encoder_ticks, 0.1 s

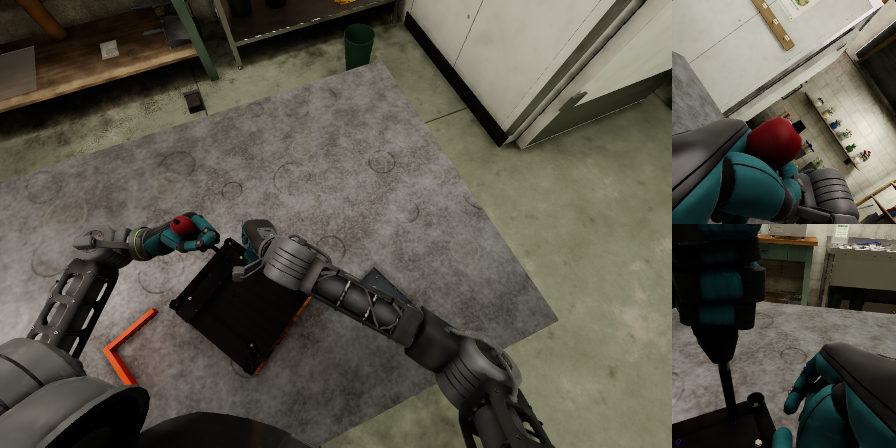R joints 39 -1 -81 94 26 -56 61, 297 289 96, -32 38 -87, 78 63 -1, 7, tips 18 32 106, 18 63 107, 6 43 74, -10 40 66. L joints -47 23 34 123 132 -74 -2, 254 280 237, -14 -99 3, -99 14 -1, 0, tips 35 -64 103, 20 -38 67, 6 -38 66, -9 -35 61. Torso joints 358. Base. Camera 211 22 736, 33 14 -93, 40 -92 0
2489,2032,1123,3121,2348,1416,2745,7,18,32,106,18,63,107,6,43,74,-10,40,66,1508,2306,2439,3449,3546,1205,2023,0,35,-64,103,20,-38,67,6,-38,66,-9,-35,61,358,0,0,2048

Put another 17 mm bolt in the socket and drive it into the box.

2489,2032,1124,3122,2348,1415,2745,6,18,31,106,18,63,107,6,43,74,-10,40,66,1513,2304,2433,3441,3547,1201,2015,0,34,-66,102,22,-46,56,6,-45,58,-10,-43,55,358,0,0,2048
